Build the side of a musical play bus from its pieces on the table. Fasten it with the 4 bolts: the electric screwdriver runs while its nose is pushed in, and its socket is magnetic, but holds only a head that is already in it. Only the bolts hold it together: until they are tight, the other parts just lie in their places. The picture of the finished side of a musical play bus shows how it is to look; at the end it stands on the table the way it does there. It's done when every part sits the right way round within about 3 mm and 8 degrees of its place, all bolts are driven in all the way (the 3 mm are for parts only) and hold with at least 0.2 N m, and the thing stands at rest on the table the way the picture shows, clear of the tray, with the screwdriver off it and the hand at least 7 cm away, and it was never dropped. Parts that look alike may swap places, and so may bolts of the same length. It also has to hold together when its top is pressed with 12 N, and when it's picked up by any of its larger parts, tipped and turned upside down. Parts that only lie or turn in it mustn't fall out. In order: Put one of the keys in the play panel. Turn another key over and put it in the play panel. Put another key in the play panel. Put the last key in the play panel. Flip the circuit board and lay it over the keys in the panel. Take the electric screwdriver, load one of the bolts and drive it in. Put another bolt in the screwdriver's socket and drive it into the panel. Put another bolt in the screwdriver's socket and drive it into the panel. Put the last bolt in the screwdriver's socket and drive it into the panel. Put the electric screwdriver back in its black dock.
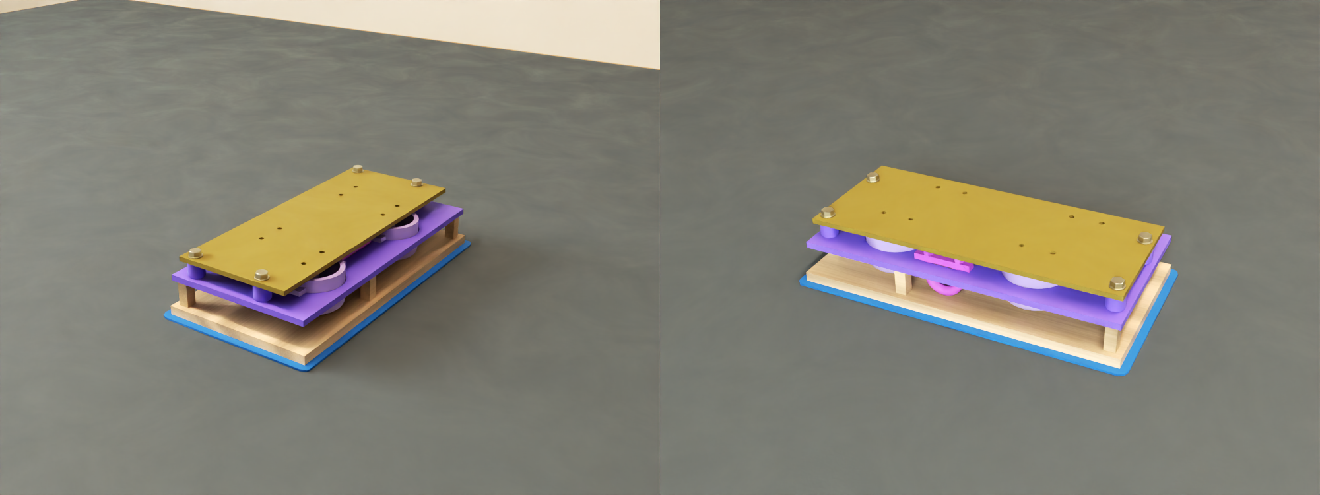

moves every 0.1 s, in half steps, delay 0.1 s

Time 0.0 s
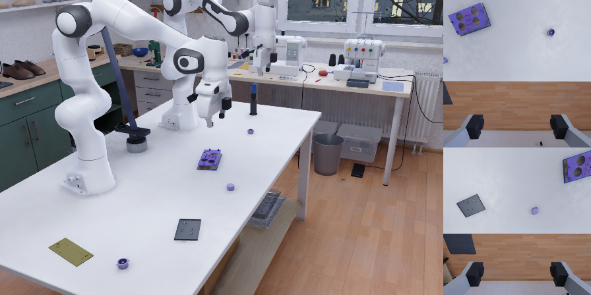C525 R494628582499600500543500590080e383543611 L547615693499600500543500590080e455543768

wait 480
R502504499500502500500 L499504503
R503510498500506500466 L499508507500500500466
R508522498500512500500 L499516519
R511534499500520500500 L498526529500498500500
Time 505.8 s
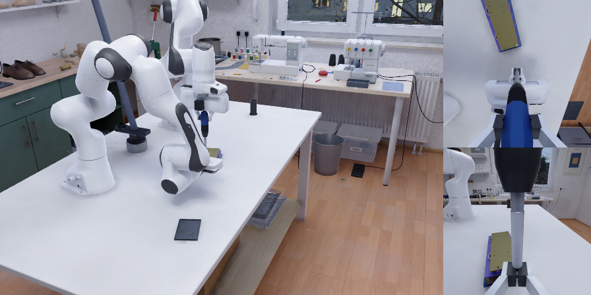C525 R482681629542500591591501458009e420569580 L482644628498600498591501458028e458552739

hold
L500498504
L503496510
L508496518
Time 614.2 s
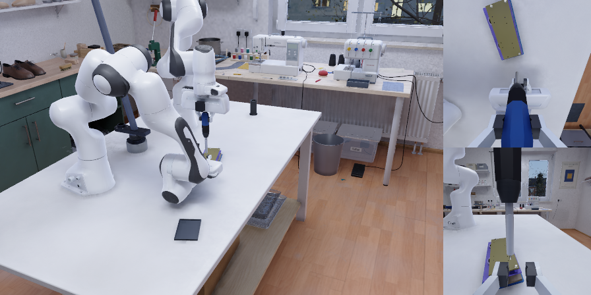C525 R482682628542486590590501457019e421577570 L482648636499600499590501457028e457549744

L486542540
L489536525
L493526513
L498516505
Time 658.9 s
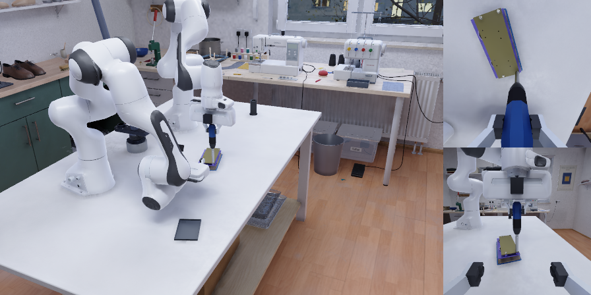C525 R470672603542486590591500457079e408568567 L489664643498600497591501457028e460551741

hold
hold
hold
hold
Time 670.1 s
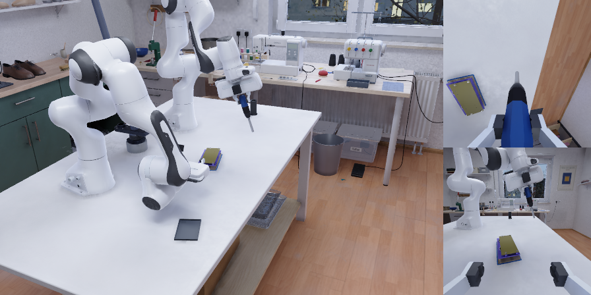C525 R470672603542486590591500457079e408568567 L526644684528595489591470473028e454542775

L567486580501492506500
L565486585501492506500
L560486588501492506500
L551486593501492506500
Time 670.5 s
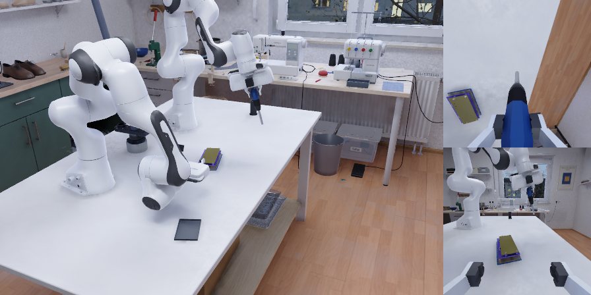C525 R470672603542486590590500457079e408568567 L539642702524597490594475477028e453542782

L547486597501492506500
L544486599500492504500
L540488601501492506500
L537490603501490506500
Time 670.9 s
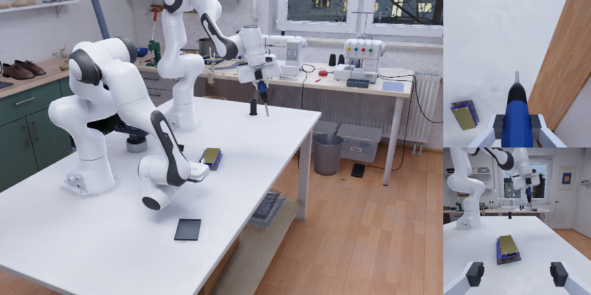C525 R470672603542486590590500457079e408568567 L549639722520598491596479482028e451543789

L532492603501490506500
L526494600503492505500e490506531
L519492597503492505500
L513492598501492506500
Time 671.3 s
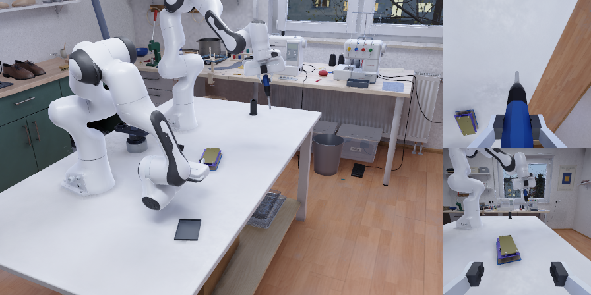C525 R470672603542486590590501457079e408568567 L555638744515599493598484488028e449544796

L509492603501492506500
L505494607501492506500
L502496606503492505500
L496496608504492507500
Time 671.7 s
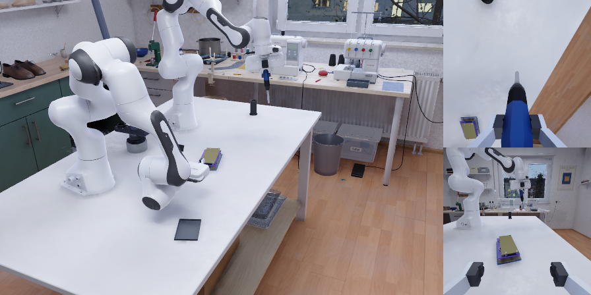C525 R470672603542486590590500457079e408568567 L557637765511599494599489493028e444546801

L490496606504492507500
L483496605501490506500
L476498605501490506500
L470500606504492507500
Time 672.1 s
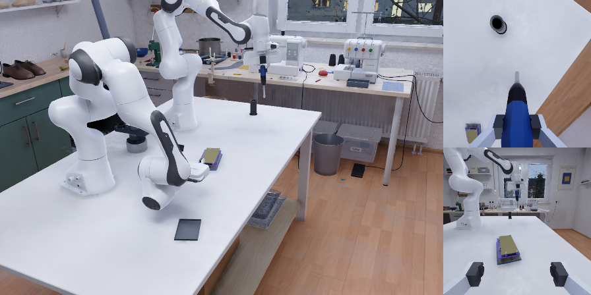C525 R470672603542486590590501457079e408568567 L554636788506600496600494499028e439548805

L468502603504492507500e469510515
L470508590503492505500
L474516574503494505500
L481532556503496505500
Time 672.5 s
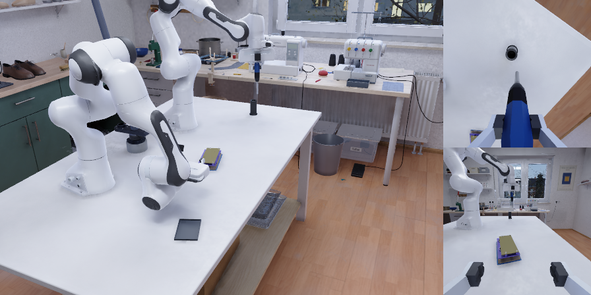C525 R470672603542486590590500457079e408568567 L548638808502600498600498504028e432550808

L487544542502496503500
L491558525
L495568512
L499572503
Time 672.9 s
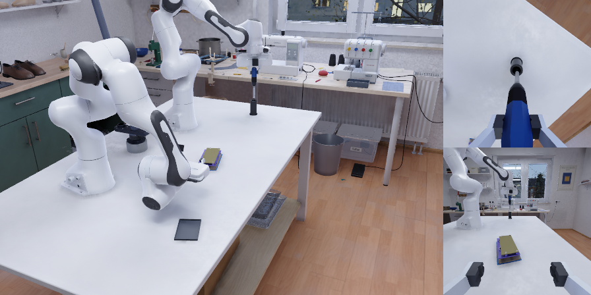C525 R470672603542486590591500457079e408568567 L545648816500600499600500506028e435549807

L500568500
L501560497
L501554497e552494483
L501544497
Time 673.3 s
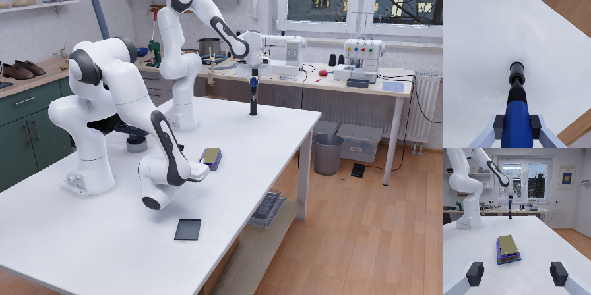C525 R470672603542486590591500458079e408568567 L545662816500600499600500507028e446546803

L499532498
L500522500
L501514502
L500510500
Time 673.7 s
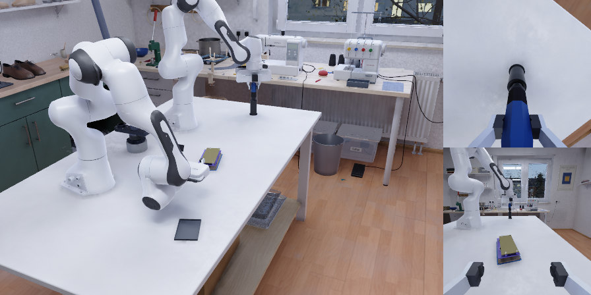C525 R470672603542486590591500458079e408568567 L545669816501600499600500507028e454546800

L500506500
hold
L500500500
hold
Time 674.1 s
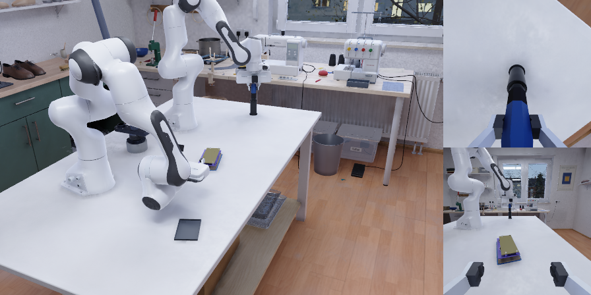C525 R470672603542486590591500457079e408568567 L545670816501600499600500506028e456546799

hold
hold
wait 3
L500502500501500502524
hold
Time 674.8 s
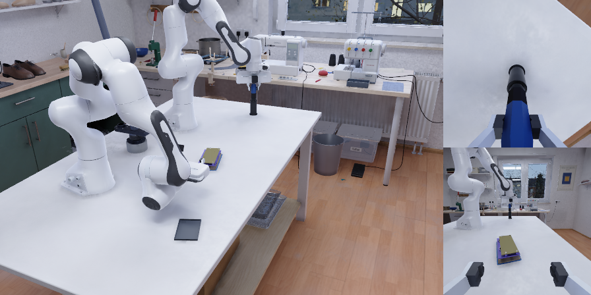C525 R470672603542486590590500457079e408568567 L545670816501600499600500507028e456545798

hold
hold
L500500500
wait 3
L500496500
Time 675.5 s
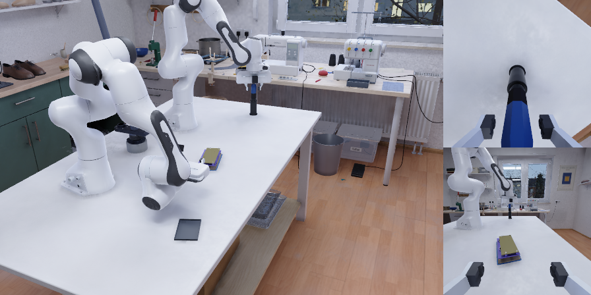C525 R470672603542486590590500457079e408568567 L545670816500600499600500507052e456545798

L500488500
L500474500
L500454500
L501442502
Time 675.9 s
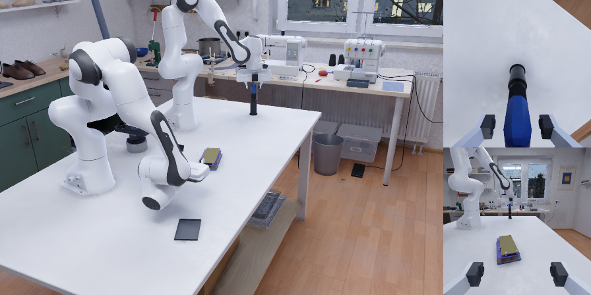C525 R470672603542486590591501457079e408568567 L545667816500600500600500507052e453546800

L501440502
L500448500
L501462502
L498476501
